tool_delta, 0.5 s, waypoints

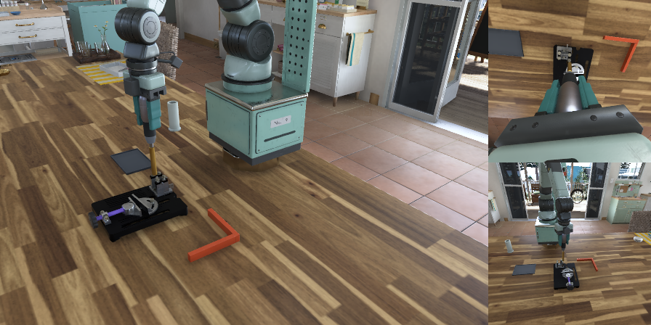R -229 371 895, 0 100 0, 78 0 -63, 35. Camera 613, 0 47 88, 100 -1 0

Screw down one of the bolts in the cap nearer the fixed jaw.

R491502502500508500465
